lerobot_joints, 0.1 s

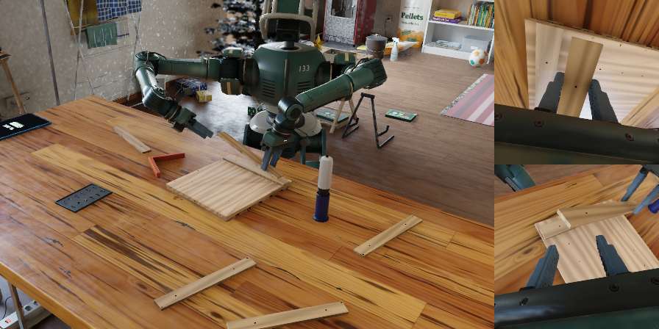R joints 118 74 -123 101 -30 75 61, 395 -255 903, -14 79 -60, 78 46 43, 54. L joints 111 11 -115 82 -56 60 -68, 489 -34 850, -1 -28 -96, 81 -56 15, 36. Torso joints 246. Base. Camera 1942 39 1592, -89 -9 -45, -11 99 2
{"right_j1.pos": 118.5, "right_j2.pos": 74.4, "right_j3.pos": -122.7, "right_j4.pos": 101.1, "right_j5.pos": -30.2, "right_j6.pos": 74.7, "right_j7.pos": 61.3, "right_grip.pos": 49, "left_j1.pos": 111.4, "left_j2.pos": 11.3, "left_j3.pos": -115.3, "left_j4.pos": 81.8, "left_j5.pos": -56.2, "left_j6.pos": 60.0, "left_j7.pos": -67.6, "left_grip.pos": 32, "t1.pos": 246.4, "forward.pos": 0.0, "left.pos": 0.0, "turn_left.pos": 0.0}

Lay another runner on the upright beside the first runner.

{"right_j1.pos": 122.3, "right_j2.pos": 77.2, "right_j3.pos": -123.1, "right_j4.pos": 103.0, "right_j5.pos": -38.9, "right_j6.pos": 78.4, "right_j7.pos": 65.3, "right_grip.pos": 49, "left_j1.pos": 111.2, "left_j2.pos": 0.5, "left_j3.pos": -118.9, "left_j4.pos": 73.8, "left_j5.pos": -58.0, "left_j6.pos": 67.6, "left_j7.pos": -65.2, "left_grip.pos": 0, "t1.pos": 247.2, "forward.pos": 0.0, "left.pos": 0.3, "turn_left.pos": 0.0}
